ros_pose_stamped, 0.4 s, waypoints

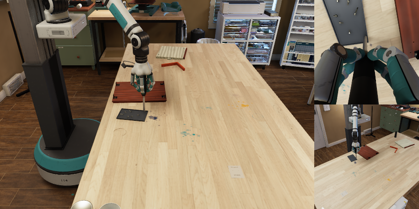R 586 -405 896, 2 -2 -100, 95 32 1, 25, tips 0 -19 146, 15 -5 146, 10 15 146, -14 20 146, -24 -7 146. Base. Camera 684 -1569 1505, -2 86 -52, 100 2 0
pose: {position: {x: 0.5855, y: -0.4052, z: 0.8963}, orientation: {x: 0.584, y: 0.812, z: -0.002, w: 0.015}}
gripper: {position: 0.0249}
thumb: {thumb_x: 0.0000, thumb_y: -0.0188, thumb_z: 0.1458}
index: {index_x: 0.0152, index_y: -0.0047, index_z: 0.1459}
middle: {middle_x: 0.0102, middle_y: 0.0149, middle_z: 0.1459}
ring: {ring_x: -0.0141, ring_y: 0.0200, ring_z: 0.1459}
little: {little_x: -0.0243, little_y: -0.0075, little_z: 0.1462}
base: {forward: 0.0000, left: 0.0000, turn_left: 0.000}

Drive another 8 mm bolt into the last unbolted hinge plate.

pose: {position: {x: 0.5860, y: -0.4057, z: 0.8960}, orientation: {x: 0.504, y: 0.864, z: 0.003, w: 0.010}}
gripper: {position: 0.0104}
thumb: {thumb_x: 0.0010, thumb_y: 0.0112, thumb_z: 0.1230}
index: {index_x: -0.0106, index_y: 0.0025, index_z: 0.1289}
middle: {middle_x: -0.0124, middle_y: -0.0141, middle_z: 0.1160}
ring: {ring_x: 0.0041, ring_y: -0.0128, ring_z: 0.1199}
little: {little_x: 0.0129, little_y: 0.0056, little_z: 0.1182}
base: {forward: 0.0001, left: -0.0001, turn_left: 0.000}
